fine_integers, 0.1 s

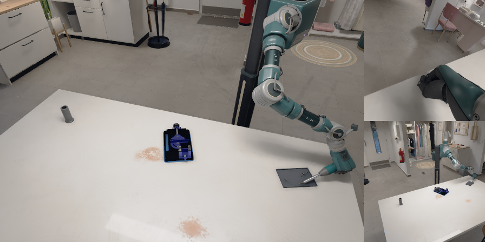R 563 -239 7, -2 27 -96, 93 -35 -12, 0, tips 34 65 101, 20 40 66, 6 36 69, -9 30 66, -21 29 66. Base. Camera 549 -1209 886, -55 51 -66, 68 73 0
56287,-23919,748,-23912,-16282,-2002,0,3432,6539,10145,2038,4000,6590,553,3576,6893,-891,2974,6618,-2053,2859,6551,0,0,0

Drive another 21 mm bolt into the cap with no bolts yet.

55837,-24687,881,-23962,-16299,-1910,0,3358,6640,10099,1977,4509,5689,456,4282,5597,-1084,4289,5236,-2064,3955,4651,8,4,-1
